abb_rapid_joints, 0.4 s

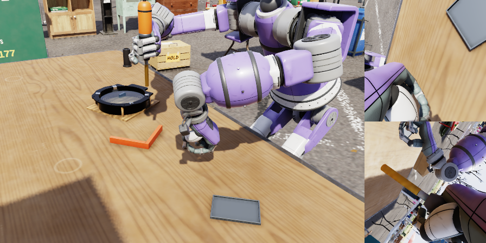R joints 108 36 -66 109 -132 38 122, 635 23 302, 97 17 -15, -20 96 -18, 0, tips 35 63 103, 20 36 71, 6 33 71, -9 29 68. L joints 126 42 -109 75 -58 89 -3, 532 198 64, 16 -52 -84, 89 -29 35, 0, tips 18 -40 106, 19 -53 108, 6 -44 70, -10 -41 62. Torso joints 332. Base. Camera 944 815 531, -47 -76 -45, -86 51 2
T_ROB_R: MoveAbsJ [108.0,36.2,-66.1,108.9,-132.5,37.8,121.7], vmax, fine, tool0;
T_ROB_R: g_MoveTo 0.0;
T_ROB_R: Set_thumb [35.4,63.0,102.9];
T_ROB_R: Set_index [19.7,35.8,70.9];
T_ROB_R: Set_middle [5.9,33.4,71.5];
T_ROB_R: Set_ring [-8.6,29.4,67.5];
T_ROB_L: MoveAbsJ [126.3,41.6,-108.8,74.7,-58.0,88.8,-2.6], vmax, fine, tool0;
T_ROB_L: g_MoveTo 0.0;
T_ROB_L: Set_thumb [17.6,-39.9,106.2];
T_ROB_L: Set_index [19.0,-52.7,108.0];
T_ROB_L: Set_middle [6.3,-43.8,69.6];
T_ROB_L: Set_ring [-10.0,-40.6,61.9];
Set_torso [332.4];
Set_base [0.0,0.0,0.0];

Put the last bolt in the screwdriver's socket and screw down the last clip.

T_ROB_R: MoveAbsJ [110.6,27.6,-64.3,109.7,-139.7,48.4,129.9], vmax, fine, tool0;
T_ROB_R: Set_thumb [34.1,65.4,101.7];
T_ROB_R: Set_index [19.9,43.8,55.8];
T_ROB_R: Set_middle [5.8,42.4,56.7];
T_ROB_R: Set_ring [-9.8,40.3,51.6];
T_ROB_L: MoveAbsJ [122.0,43.4,-101.4,79.3,-47.3,79.7,3.0], vmax, fine, tool0;
T_ROB_L: Set_thumb [17.7,-40.9,105.6];
T_ROB_L: Set_index [19.2,-51.1,107.4];
T_ROB_L: Set_middle [6.2,-43.8,70.2];
T_ROB_L: Set_ring [-10.1,-40.6,62.2];
Set_torso [331.0];
